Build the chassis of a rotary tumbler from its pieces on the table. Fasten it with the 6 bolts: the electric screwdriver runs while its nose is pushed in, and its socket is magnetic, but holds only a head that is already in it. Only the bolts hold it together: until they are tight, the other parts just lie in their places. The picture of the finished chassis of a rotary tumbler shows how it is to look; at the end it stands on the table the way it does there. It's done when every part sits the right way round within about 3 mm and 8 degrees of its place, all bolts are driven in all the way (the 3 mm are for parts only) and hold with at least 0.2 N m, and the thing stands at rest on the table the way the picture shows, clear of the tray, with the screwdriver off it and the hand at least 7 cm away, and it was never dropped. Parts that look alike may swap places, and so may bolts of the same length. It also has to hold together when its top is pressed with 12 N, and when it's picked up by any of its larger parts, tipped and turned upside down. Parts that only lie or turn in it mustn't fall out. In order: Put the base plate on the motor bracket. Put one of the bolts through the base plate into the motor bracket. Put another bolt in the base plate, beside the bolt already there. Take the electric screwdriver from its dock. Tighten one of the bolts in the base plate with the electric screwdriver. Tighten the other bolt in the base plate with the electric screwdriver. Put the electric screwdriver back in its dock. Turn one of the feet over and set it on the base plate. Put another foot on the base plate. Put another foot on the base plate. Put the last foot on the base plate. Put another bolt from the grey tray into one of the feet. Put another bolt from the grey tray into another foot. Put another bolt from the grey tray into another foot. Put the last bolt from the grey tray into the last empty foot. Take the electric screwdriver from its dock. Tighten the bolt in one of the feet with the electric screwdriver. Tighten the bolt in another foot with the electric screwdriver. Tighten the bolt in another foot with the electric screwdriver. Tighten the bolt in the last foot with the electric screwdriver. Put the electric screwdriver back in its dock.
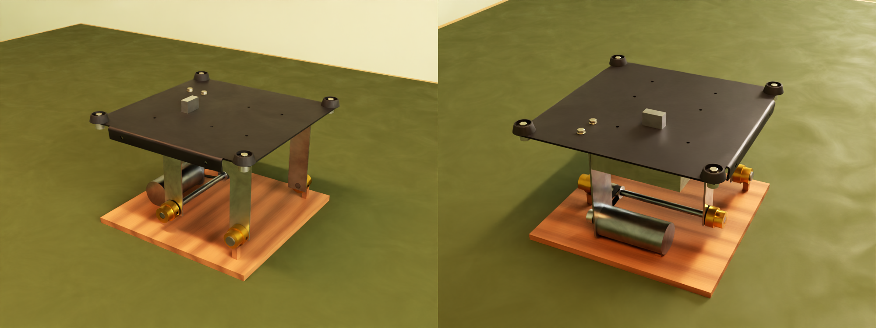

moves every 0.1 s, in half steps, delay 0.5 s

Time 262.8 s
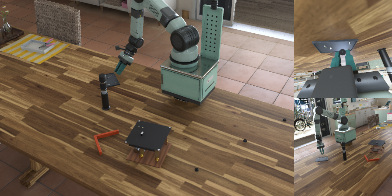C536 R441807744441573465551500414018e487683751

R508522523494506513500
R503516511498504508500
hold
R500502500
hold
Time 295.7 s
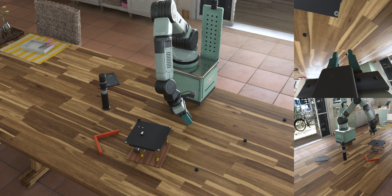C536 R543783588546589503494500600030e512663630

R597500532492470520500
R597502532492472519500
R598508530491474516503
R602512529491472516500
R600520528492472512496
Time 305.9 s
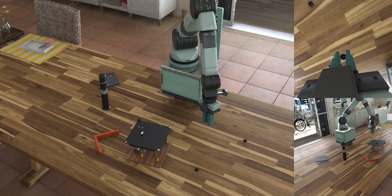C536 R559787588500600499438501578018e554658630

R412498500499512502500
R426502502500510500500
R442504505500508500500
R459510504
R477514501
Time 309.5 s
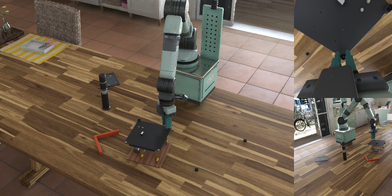C536 R513789587500600499455501589018e526660628

R500502500
hold
hold
hold
hold
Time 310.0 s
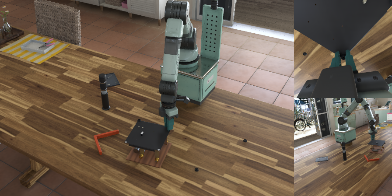C536 R515793588500600499455501589018e526662626

R500502500500500500514
R500502500500500500510
hold
hold
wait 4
R500498500
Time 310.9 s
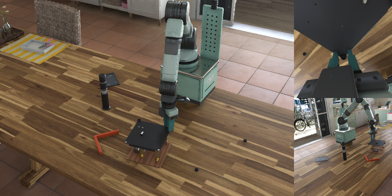C536 R515793588500600499455500589028e526662626

R502488501
R502478501500500500505
R500476500
R500482500
R500492500
R500498500500500500497
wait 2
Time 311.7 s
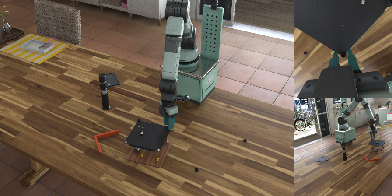C536 R515790588500600499455500589028e527661627

R500500500500500500507
hold
hold
hold
hold
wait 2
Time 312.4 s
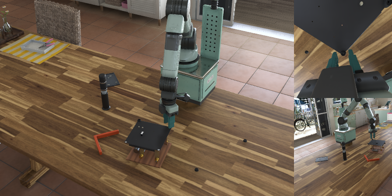C536 R515788588500600499455500589030e527659628

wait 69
R502498499
R513492498500496500500
R530484497500490500500
R555488498500484500500
R578496499500480500504
R595502498500474500500
R604504496500470500500
R610504496500468500497e549504496
R609502498500470500500
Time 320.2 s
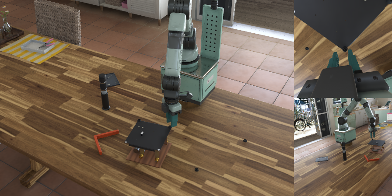C536 R520786588500600499451501587030e529658629

R611502500500470500500
R611504500500470500500
R609510500501470498500
R606518501501472498500
R604530502500474500500
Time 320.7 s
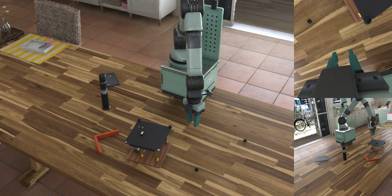C536 R546786587500600499430500572031e542657629

R599540503500474500504
R593550503500476500500
R591558505501478498500
R584558507501482498497
R573554508498484499500
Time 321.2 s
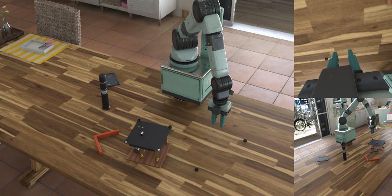C536 R576789587500600500413500550031e558661627

R564552509498486499500
R546544508500490500500
R528536504500494500500
R514528502
R504516501
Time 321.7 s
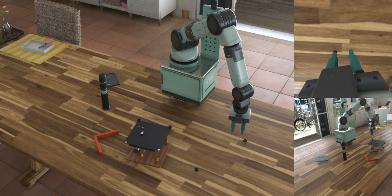C536 R600803588500600500405500532032e574673622

hold
R500500500
hold
hold
hold
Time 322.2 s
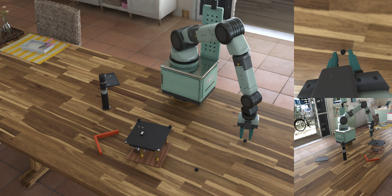C536 R609814590500600500403500525032e584684621

hold
R500500500500498500500
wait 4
R500508500500500500496
R500522500
R500526500500500500494
R500522500
R500516500
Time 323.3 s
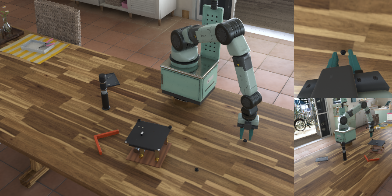C536 R609814590500600500403500524032e584684621

R500512500
R500508500
hold
hold
R500500500500500500493
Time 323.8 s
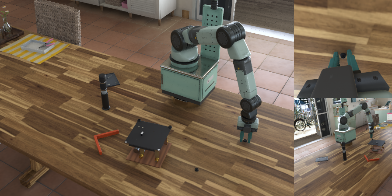C536 R609819590500600500403500524026e585688619

hold
hold
R500500500500500500493
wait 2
R500500500500500500493
R500500500500500500504
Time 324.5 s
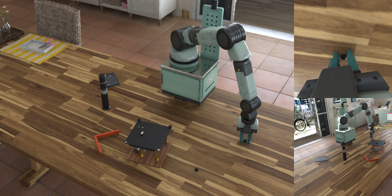C536 R609820590500600500403500524020e586689619

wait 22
R500498500
R497482497
R491460495
R472446489
R453438483500498500500
R436434476501496498500
R426434475500496500500
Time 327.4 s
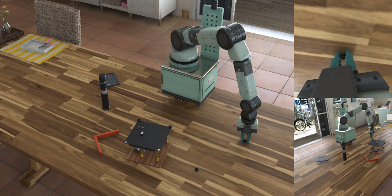C536 R609820590500600500403500524018e586689619

R417432477500496500500
R418434481502496501500
R414440480502494501500
R411446477500494500500
R406452478500496500500
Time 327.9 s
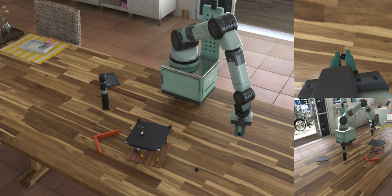C536 R598804585501600500403501523018e575677620

R399458475499494502500
R396470472500494500500
R396480470500494500500
R390486469500494500500
R394492472499494502500
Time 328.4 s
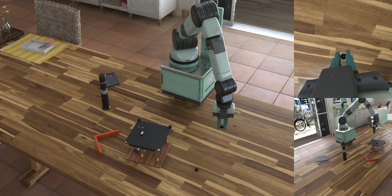C536 R574787580501600499402501518018e556664624

R394498472499496502500
R393502474500496500500
R394504476500494500500
R394504476500494500500
R394504478500496500500
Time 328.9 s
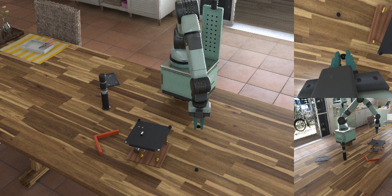C536 R545781572501600500401501512018e537661625

R393504480499496502500
R393506482499494502500
R390508483
R391510486500496500500
R393512488500496500500
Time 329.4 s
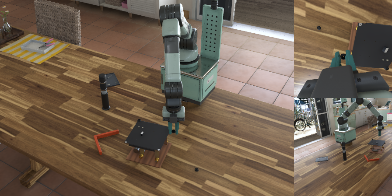C536 R516781566501600500400501507018e520665624

R396512491500496500500
R405510496499496502500
R422510501499496502500
R439510502
R460514500
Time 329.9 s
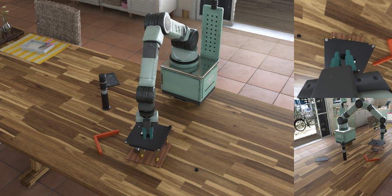C536 R487783561500600500400500503018e505674624

R477518501
R491512501
hold
R500500500
hold
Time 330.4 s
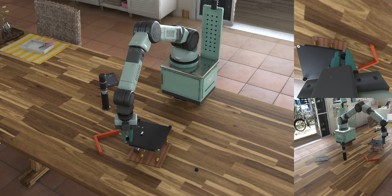C536 R466786561500600500400500500018e493683624

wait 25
R501504502
R501510509
R500516513
R500518513
R501514509
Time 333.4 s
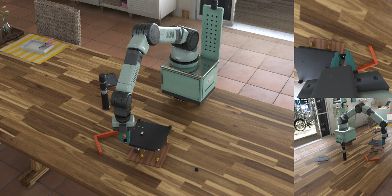C536 R464788561500600500400500500018e492686624

R501510504
hold
hold
hold
hold
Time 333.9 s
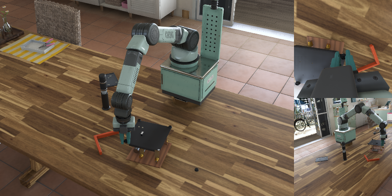C536 R464792563500600500400500500018e491686625

hold
hold
R500500500500498500515
R500500500500498500510
hold
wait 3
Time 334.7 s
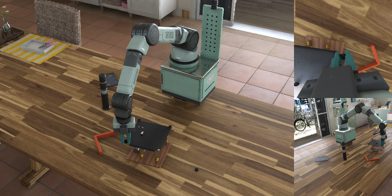C536 R464793564500600500400500500018e491686624

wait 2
R500498500
R501490498
R501480498500500500505
R500476500
R501480502
R500488500500500500497
hold
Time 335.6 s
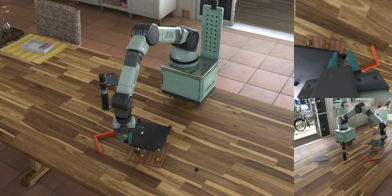C536 R464792564500600500400500499028e491686625

hold
hold
hold
hold
hold
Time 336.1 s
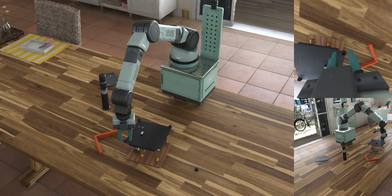C536 R464787564500600500400500499033e492683626

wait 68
R507494498500502500500
R518482495500506500500e505488504
R536474490500514500500
R555478483500522500500
R576482477500528500504
R587484476500532500500
R596484473500536500500
R599490472500538500500
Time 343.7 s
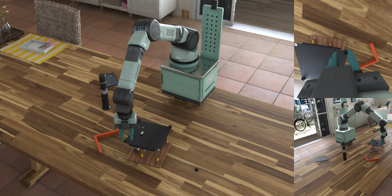C536 R467785563500600500400500503030e492682626

R598498473500538500500
R602502475501538498500
R599508476501538498500
R597522477500538500500
R592538478500536500503
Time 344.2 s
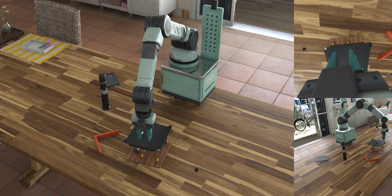C536 R489780556500600500405500532034e505676622

R586550480498532499500
R579560480498528499500
R570570482500526500496
R563574484500524500500
R557570486500520500500
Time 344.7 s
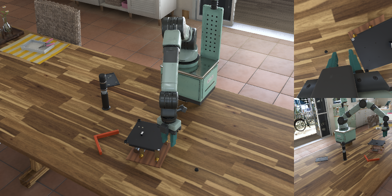C536 R516784550500600500422500563034e522676615

R549564492500516500500
R535552494498512499500
R523542494498508499500
R511534497500506500500
R504522499
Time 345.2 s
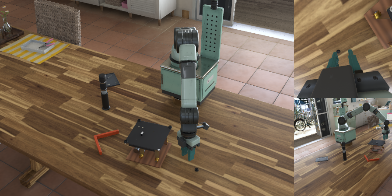C536 R536801545500600500441500581031e536688607

R502510501
hold
hold
hold
hold
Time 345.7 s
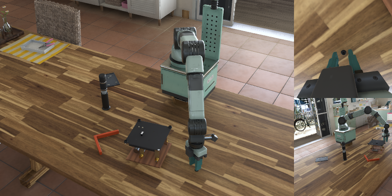C536 R543814543500600500448500586031e542699603

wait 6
R500502500500500500496
R500512500
R501522502
R501524502
R502518501
R500514500
R501510498500500500503
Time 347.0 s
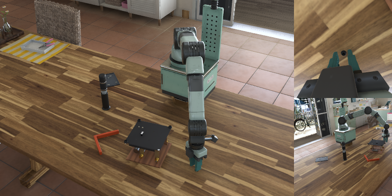C536 R543815543500600500448501586027e542700602

hold
hold
R500500500500500500493
R500500500500500500493
hold
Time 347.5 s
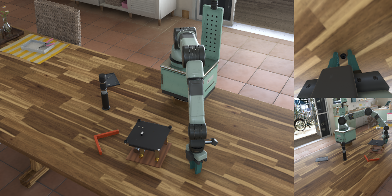C536 R543820544500600500448500586027e542703601

R500500500500500500493
R500500500500500500493
hold
R500500500500500500493
hold
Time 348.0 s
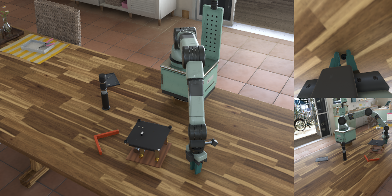C536 R543820543500600500448500586023e543704601

hold
hold
hold
hold
hold
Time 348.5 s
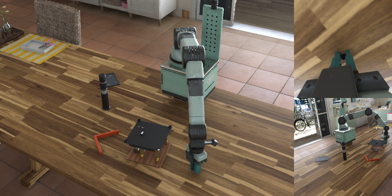C536 R543820543500600500448500586018e543704601

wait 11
R500496500
R498478501
R494456500
R484436499500502500500
R475424501500506500500
R462414501500508500500
R449412501500508500500
R435412501500510500500
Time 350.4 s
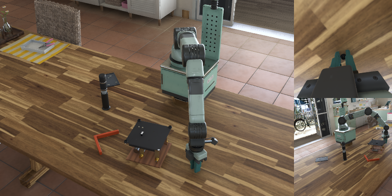C536 R543817544500600500448501586018e542702602

R425426504502514501500
R410452508502516501500
R400478511500518500500
R401492516500518500500
R416496516500516500500
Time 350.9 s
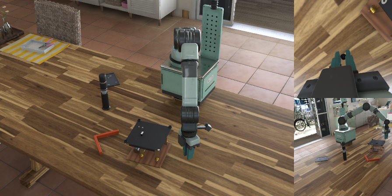C536 R533795544500600499453501588018e538687607

R428496518500514500500
R441500515500510500500
R461508511500506500500
R482512505500504500500
R493508502
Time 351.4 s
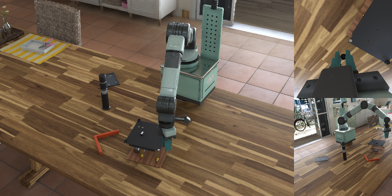C536 R508786547500600499468501595018e526681612

hold
hold
R500500500
hold
hold
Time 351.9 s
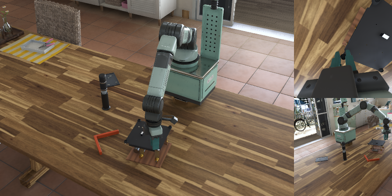C536 R497787550500600499475501597018e520682613

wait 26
R502502501
R508510502
R512516502
R512520502
R508520500
R506514502
R502508501
hold
hold
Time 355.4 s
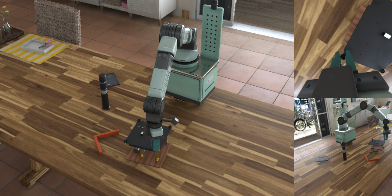C536 R499789550500600499475501597018e520682612

hold
hold
hold
R500500500500500500514
R500500500500500500511
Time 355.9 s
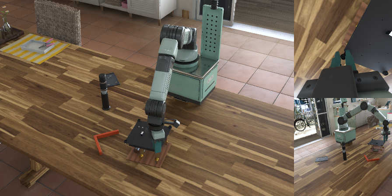C536 R500793550500600499475501597018e520684611

hold
hold
hold
hold
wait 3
R500494500
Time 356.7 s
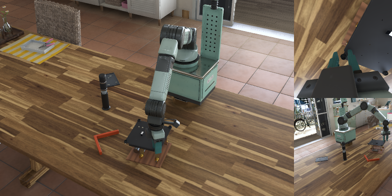C536 R500793550500600499475501597029e520684611

R500484500500500500504
R501478498
R501478498
R500484500
R500492500
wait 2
R500500500500500500503
hold
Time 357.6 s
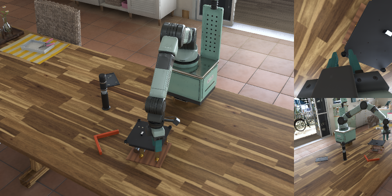C536 R500789550500600499475501597033e521682612

R500500500500500500497
hold
hold
hold
hold
hold
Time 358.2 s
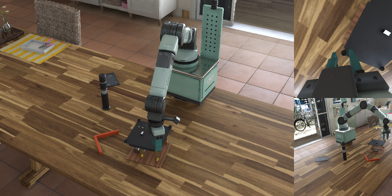C536 R500787550500600499475501597036e521681613

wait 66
R495496503500500500512
R483484507
R462478516
R436482524
R421490534500498500500
R409492543
R405492550
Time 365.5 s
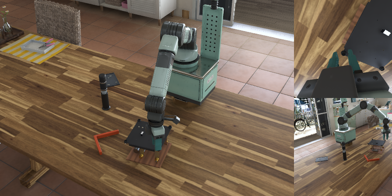C536 R500787550500600499475501597030e521681613

R405494557e441490534
R405496563
R410494560500498500500
R412492561
R417492565
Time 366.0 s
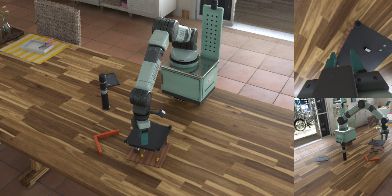C536 R482783558500600499474501597042e511677618

R420494570501500498500
R420492576
R423492581500498500500
R430494585
R436496587
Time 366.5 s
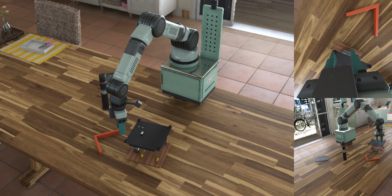C536 R457781575500600499473501596042e497675628

R437496590502500501500
R440498593
R446500594501498498500
R449500599
R451500600
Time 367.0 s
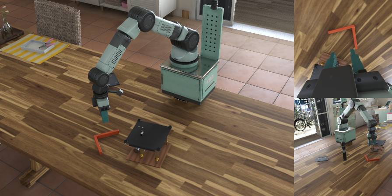C536 R436779596501600499472501596042e486673639

R455500599
R461502601500498500500
R463504606
R468504605
R474506607
